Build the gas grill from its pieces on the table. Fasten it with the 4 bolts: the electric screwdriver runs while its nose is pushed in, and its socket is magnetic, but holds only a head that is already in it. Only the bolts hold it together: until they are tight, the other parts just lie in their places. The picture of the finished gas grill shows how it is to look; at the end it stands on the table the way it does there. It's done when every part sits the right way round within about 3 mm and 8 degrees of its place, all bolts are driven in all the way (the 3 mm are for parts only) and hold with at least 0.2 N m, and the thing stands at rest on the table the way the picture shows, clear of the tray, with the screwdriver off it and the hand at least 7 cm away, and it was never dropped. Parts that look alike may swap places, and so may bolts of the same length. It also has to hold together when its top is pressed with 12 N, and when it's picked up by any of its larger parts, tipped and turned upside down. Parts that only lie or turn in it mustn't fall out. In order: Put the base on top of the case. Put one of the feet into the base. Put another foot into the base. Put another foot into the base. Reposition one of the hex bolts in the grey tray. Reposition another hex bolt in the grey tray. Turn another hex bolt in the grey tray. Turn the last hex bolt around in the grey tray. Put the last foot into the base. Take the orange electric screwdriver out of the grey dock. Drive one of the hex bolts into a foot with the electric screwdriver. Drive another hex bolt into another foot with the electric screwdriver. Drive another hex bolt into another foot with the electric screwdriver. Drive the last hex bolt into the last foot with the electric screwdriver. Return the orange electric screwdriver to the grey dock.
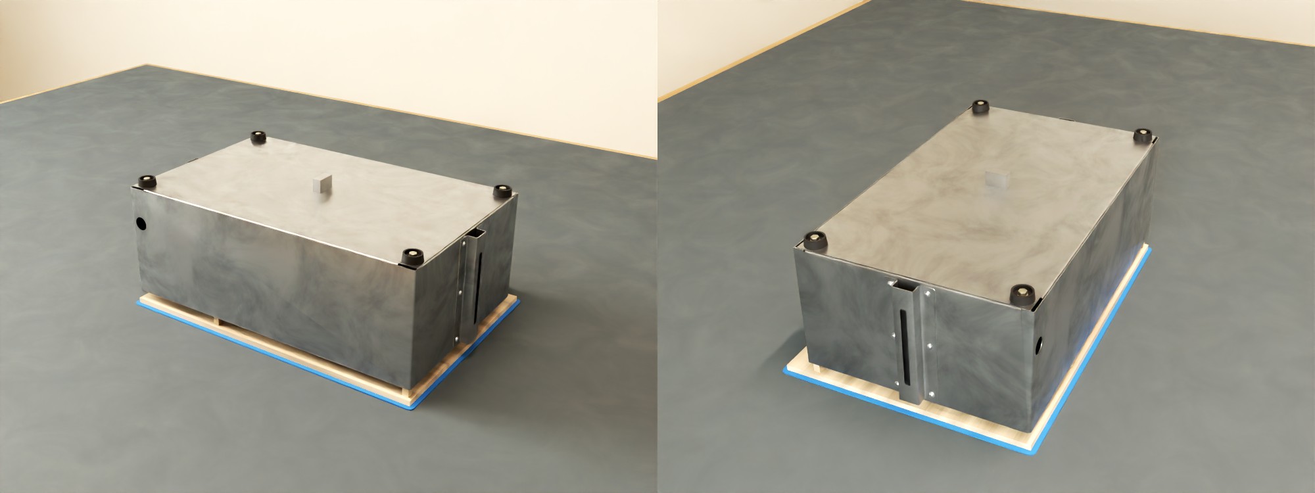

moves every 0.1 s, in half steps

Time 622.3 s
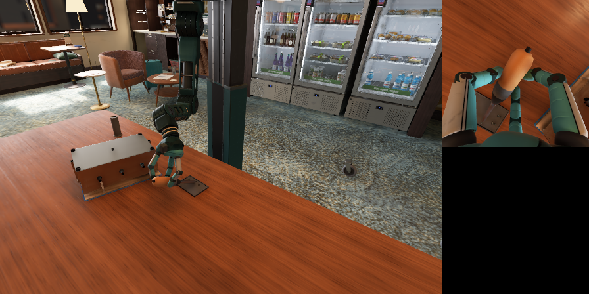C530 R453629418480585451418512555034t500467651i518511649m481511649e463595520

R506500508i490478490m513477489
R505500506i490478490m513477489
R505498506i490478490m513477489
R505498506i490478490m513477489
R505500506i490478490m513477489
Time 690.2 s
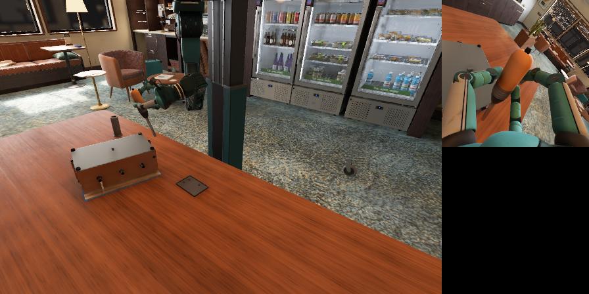C530 R422579479406528519516486598032t500467651i517510649m482510649e468598539

R531528440505472478500i491478491m511477489
R530532438505472478500i491478491m511477489
R530532438505472478500i491478491m511477489
R527532438503472478500i491478491m511477489
R527534435503472478500i491478491m511477489
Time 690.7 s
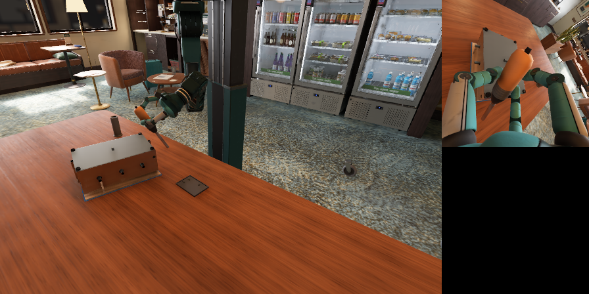C530 R431589461412547497486480597032t500467651i517510649m482510649e469597533

R529538436503472478500i491478491m511477489
R529538436501470479500i491478491m511477489
R527538438501470479500i491478491m511477489
R529538436500472477500i491478491m511477489
R527536435500472477500i492478491m511477489
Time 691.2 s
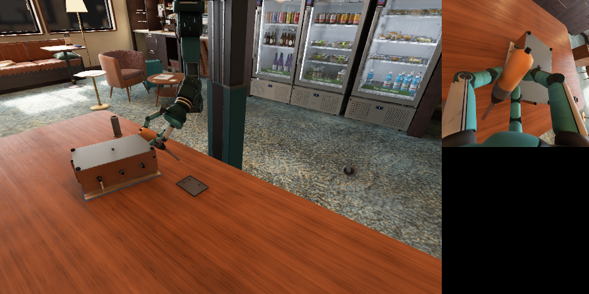C530 R439600442427564476457484589032t500467651i517510649m482510649e469596528

R526536436501470479500i492478491m511477489
R526536436501470479500i492478491m511477489
R527538435500470477500i492478491m511477489
R527538435503470478500i491478491m511477489
R527536438503470478500i491478491m511477489
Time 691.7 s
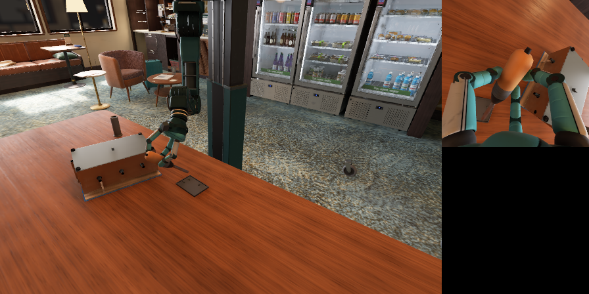C530 R448612423450577460432493573031t500467651i517510648m482510649e467595520

R527534440501472479500i491478491m511477489
R525534444501472479500i492478491m511477489
R526534449503472478500i492478491m511477489
R525536454501474479500i492478491m511477489
R519536467500480484500i492478491m511477489
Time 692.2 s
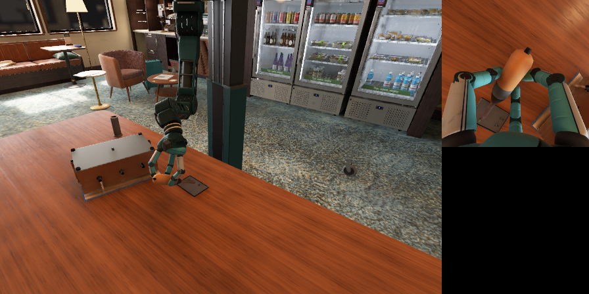C530 R456622409477585453416507553031t500467651i517510648m482510649e463591510

R510532484501488492500i492478491m511477489
R503526498t500537481i492478491m511477489
R502524503i492478491m511477489
R502520506499500498500i492478492m511477489
R503510508i492478492m511477489
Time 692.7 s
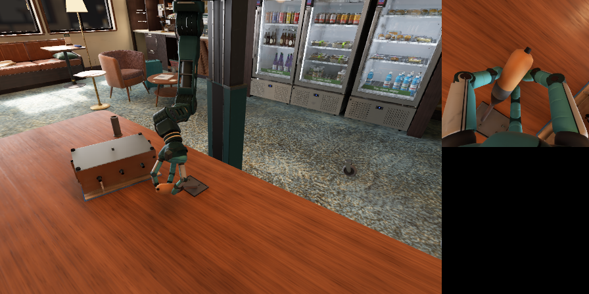C530 R457629408481586452414509550031t500467651i517510649m483510649e463591509

R503502508i492478492m511477490
Rt500536481i491478491m511477490
Ri491478491m510477490
Ri492478491m510478490
Ri492478491m510478490
Ri492478491m510478490
Ri491478491m510478490
Ri491478491m510478490
Ri491478491m510478490
Ri491478491m510478490
Ri491478491m510478490
Ri491478491m510478490
Ri491478491m510478490
Ri491478491m510478490
Ri491478491m510478490
Ri491478491m510478490
Ri491478490m510478490
Ri491478490m510478490
Ri491478490m510478490
Ri491478491m510478490
Ri491478491m510478490
Ri491478491m510478490
Ri491478491m510478490
Ri491478490m510478490
Ri491478490m510478490
Ri491478491m510478491
Ri491478491m510478491
Ri491478491m510478491
Ri491478490m510478490
Ri491478490m510478490
Ri491478490m510478490
Ri491478491m510478491
Ri491478491m510478491
Ri491478491m510478491
Ri491478490m510478490
Ri491478490m510478490
Ri491478490m510478490
Ri491478491m510478491
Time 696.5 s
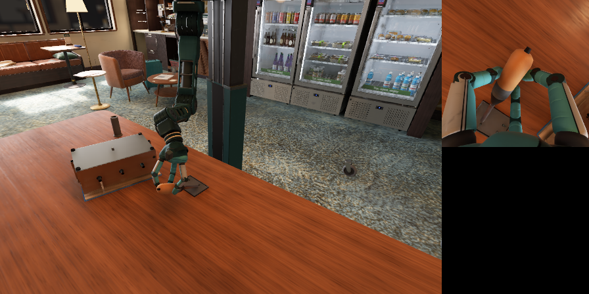C530 R458630409481586452414509550031t500467651i517510649m483510649e463592510

Ri491478491m510478491
Ri491478491m510478491
Ri491478490m510478490
Ri491478490m510478490
Ri491478490m510478490
Ri491478491m510478491
Ri491478491m510478491
Ri491478491m510478491
Ri491478490m510478490
R501498504i491478490m510478490
R503498508i491478490m510478490
R503498508i491478491m510478491
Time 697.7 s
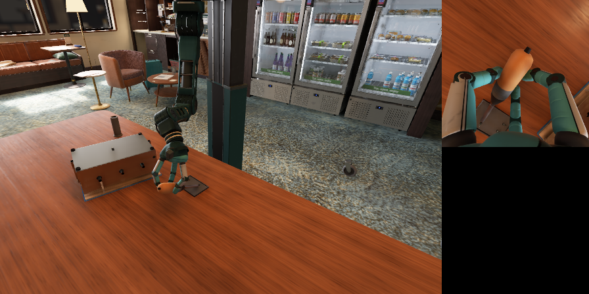C530 R458630410481586452414509550031t500467651i517510648m483510649e463592511

R503498508i491478491m510478491
R503498508i491478491m510478491
R505498506i491478490m510478490
R505498506i491478490m510478490
R505500509i491478490m510478490
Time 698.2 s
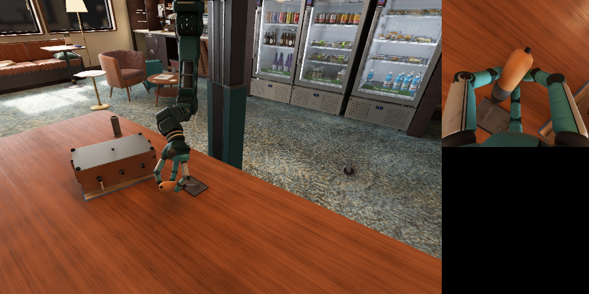C530 R459630412481586452414509550031t500467651i517510648m483510649e464592512

R505500509i491478491m510478491
R505498506i491478491m510478491
R504496505i491478490m510478490
R505498506i491478490m510478490
R506498508i491478491m510478491
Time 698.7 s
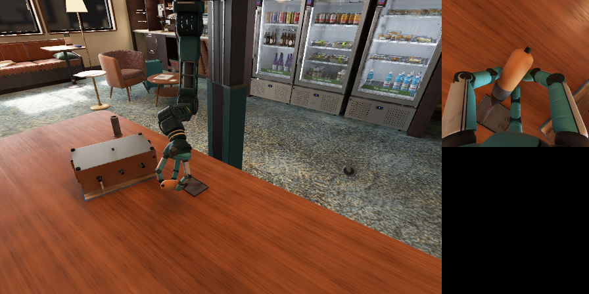C530 R460629413481586452414509551031t500467651i517510648m483510649e464593514

R503500508i491478491m510478491
R500500500500500500500i491478491m510478491
Ri491478490m510478490
Ri491478490m510478490
Ri491478490m510478490
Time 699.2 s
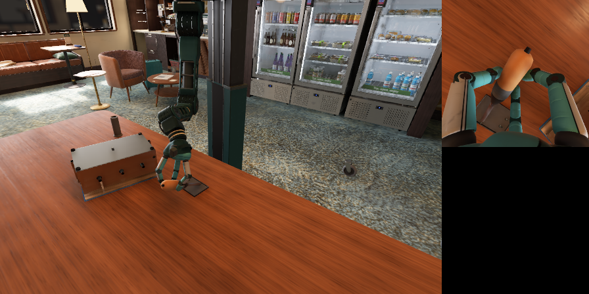C530 R460629413480586452414509551031t500467651i517510649m483510649e464593514

Ri491478491m510478491
Ri491478491m510478491
Ri491478491m510478491
Ri491478491m510478491
Ri491478490m510478490
Ri491478490m510478490
Ri491478491m509478491
R500500503i491478491m509478491
Ri491478491m509478491
R500502500503500498500i491478491m509478491
R498510497508500494500i491478491m509478491
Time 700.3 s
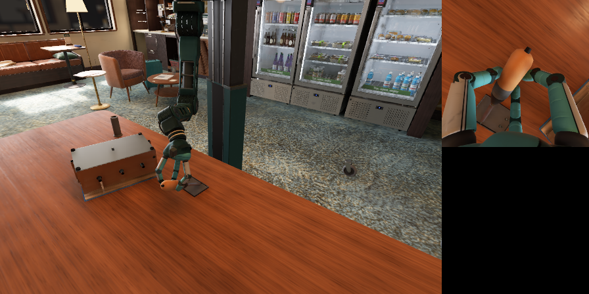C530 R460630413481586453414509551031t500467651i517510649m483510649e464593514

R495516494512500493500i491478491m509478491
R497518492512500493500i491478491m509478491
R498514494509500493500i491478491m509478491
Ri491478491m509478491
R500498503i491478491m509478491
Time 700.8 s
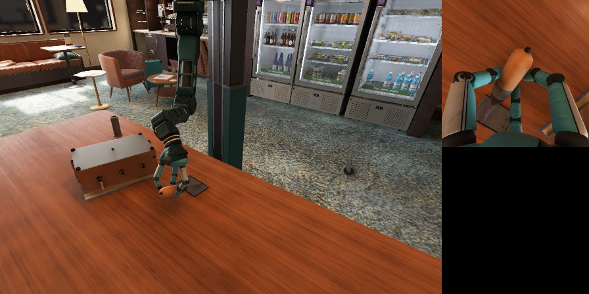C530 R459634411486591461415509552031t500467651i517510649m483510649e462591508

R498494501i491478491m509478491
R498492497i491478491m509478491
R495488491i491478491m509478491
R490484487i492478491m509478491
R488484484500500500500t500536482i492479491m509478491
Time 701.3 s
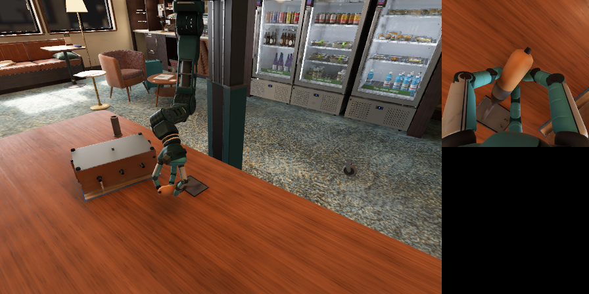C530 R458632410486591461415509551031t500467651i517510649m482510649e462590506

R490486485i492479491m509478491
Ri492479492m509478491
R498496501i492479492m509478491
Ri492479492m509478491
Rt500535482i492479492m509478491
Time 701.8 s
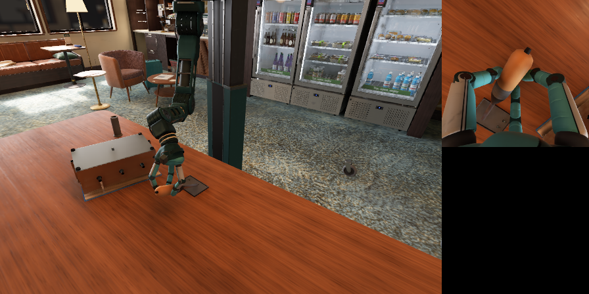C530 R457630408486591461415509551031t500467651i517510648m483510649e461589504

R500498500i492479492m509478491
Ri492479492m509478491
Ri492479492m509478491
Ri492479492m509478491
Ri492479492m509478491
Ri492479492m509478491
Ri492479492m509478491
Ri492479492m509478491
Ri492479492m509478491
Ri492479492m509478491
Ri492479492m509478491
Ri492479492m509478491
Ri492479492m509478491
Ri492479492m509478491
Ri492479492m509478491
Ri492479492m509478491
Ri492479492m509478491
Ri492479492m509478491
Ri492479492m510478491
Ri492479492m510478491
Ri493479492m510478490
Ri493479492m510478490
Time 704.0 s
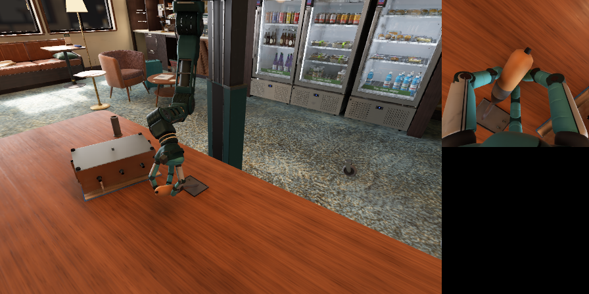C530 R457630408486591461415509551031t500467651i517510648m483510649e461589504

Ri493479492m509478490
Ri493480492m509478490
Ri493480492m509478490
Ri493480492m509479490
Ri493480492m509478490
Ri493480492m509478490
Ri493479492m509478490
Ri493479492m509478490
Ri493479492m509478490
Ri493479492m509478490
Ri493479492m509478490
Ri493479492m509478490
Ri493479492m509478490
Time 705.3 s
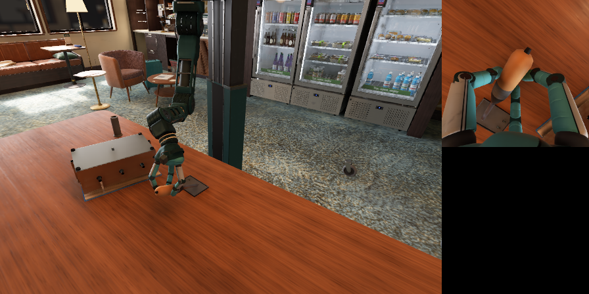C530 R457630408486591461415509551031t500467651i517510648m483510649e461589504

Ri493479492m509478490
Ri493479492m509478490
Ri493479492m509478490
Ri493479492m509478490
Ri493479492m509478490
Ri493479492m509478490
Ri493479492m509478490
Ri493479492m509478490
Ri493479492m509478490
Ri493479492m509478490
Ri493479492m509478490
Ri493479492m509478490
Ri493479492m509478490
Ri493479492m509478490
Ri493479492m509478490
Ri493479492m509478490
Ri493479492m509478490
Ri493479492m509478490
Ri493479492m509478490
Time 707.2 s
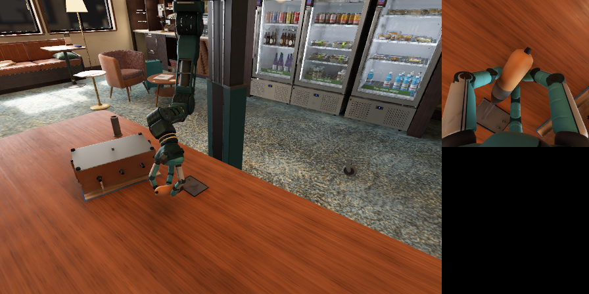C530 R457630408486591461415509551031t500467651i517510648m483510649e461589504

Ri493480492m509478490
Ri493480492m509478490
Ri493479492m509478490
Ri493479492m509478490
Ri493479492m509478490
Ri493479492m509478490
Ri493479492m509478490
Ri493480492m509478490
Ri493480492m509478490
Ri493480492m509478490
Ri493479492m509478490
Ri493479492m509478490
Ri493479492m509478490
Ri493479492m509478490
Ri493480492m509478490
Ri493480492m509478490
Ri493480492m509478490
Ri493479492m509478490
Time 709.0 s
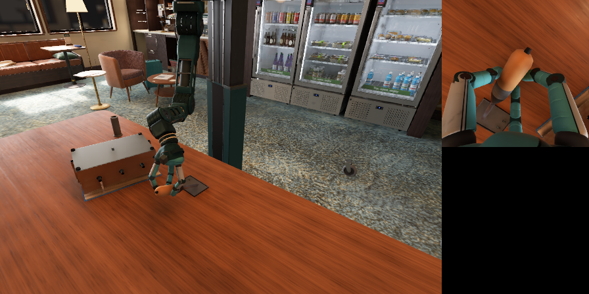C530 R457630408486591461415509551031t500467651i517510648m483510649e461589504

Ri493479492m509478490
Ri493479492m509478490
Ri493480492m509478490
Ri493480492m509478490
Ri493480492m509478490
Ri493480492m509478490
Ri493479492m510478490
Ri493479492m510478490
Ri493480492m510478490
Ri493480492m509478490
Ri493480492m509478490
Ri493480492m509478490
Ri493480492m509478490
Ri493480492m510478490
Ri493480492m510478490
Ri493480492m510478490
Ri493480492m509478490
Ri493480492m509478490
Ri493480492m509478490
Ri493480492m510478490
Ri493480492m510478490
Ri493480492m510478490
Ri493480492m510478490
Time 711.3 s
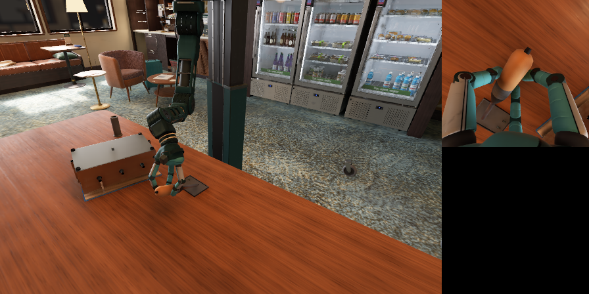C530 R457630408486591461415509551031t500467651i516510648m483510649e461589504

Ri493480492m509478490
Ri493480492m509478490
Ri493480492m509478490
Ri493480492m510478490
Ri493480492m510478490
Ri493480492m510478490
Ri493480492m510478490
Ri493480492m510478490
Ri493480492m509478490
Ri493480492m509478490
Ri493480492m509478490
Ri493480492m510478490
Ri493480492m510478490
Ri493480492m510478490
Ri493480492m510478490
Ri493480492m510478490
Ri493480492m510478490
Ri493480492m509478490
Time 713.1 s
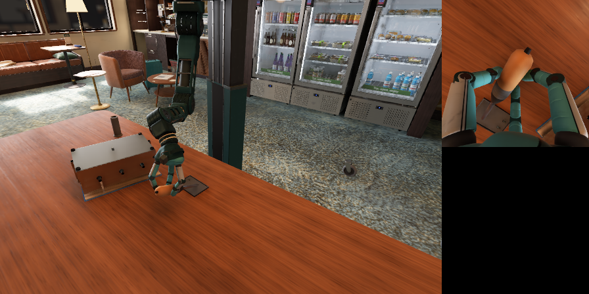C530 R457630408486591461415509551031t500467651i516510648m483510649e461589504

Ri493480492m509478490
Ri493480492m510478490
Ri493480492m510478490
Ri493480492m510478490
Ri493480492m510478490
Ri493480492m510478490
Ri493480492m510478490
Ri493480492m510478490
Ri493480492m509478490
Ri493480492m509478490
Ri493480492m510478490
Ri493480492m510478490
Ri493480493m510478490
Ri493480493m510478490
Ri493480492m510478490
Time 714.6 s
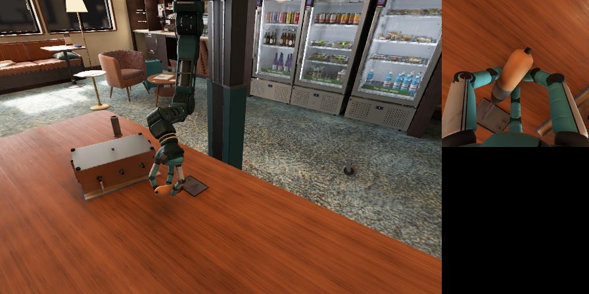C530 R457630408486591461415509551031t500467651i517510648m483510649e461589504

Ri493480492m509478490
Ri493480492m509478490
Ri493480492m509478490
Ri493480492m510478490
Ri493480492m510478490
Ri493480492m510478490
Ri493480492m510478490
Ri493480492m509478490
Ri493480493m509478490
Ri493480493m510478490
Ri493480492m510478490
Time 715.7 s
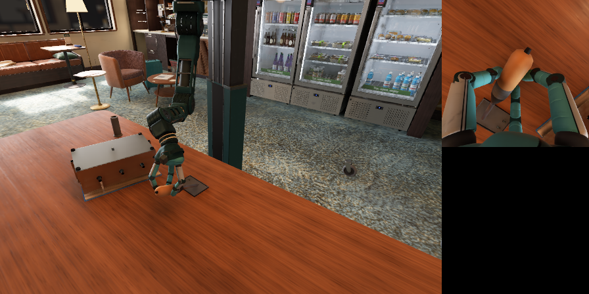C530 R457630408486591461415509551031t500467651i517510648m483510649e461589504

Ri493480492m510478490
Ri493480492m509478490
Ri493480492m509478490
Ri493480492m509478490
Ri493480492m510478490
Ri493480492m510478490
Ri493480492m510478490
Ri493480493m510478490
